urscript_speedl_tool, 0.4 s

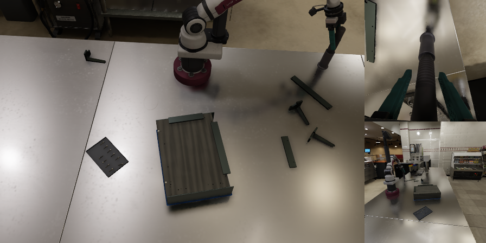R 649 962 1013, 35 90 -24, 57 0 82, 52. Camera 1108, 0 84 54, 100 0 0

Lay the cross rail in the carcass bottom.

speedl(in_tool([0.002, -0.001, -0.093, 0.00, 0.00, 0.00]), a=5)
rq_move(88)
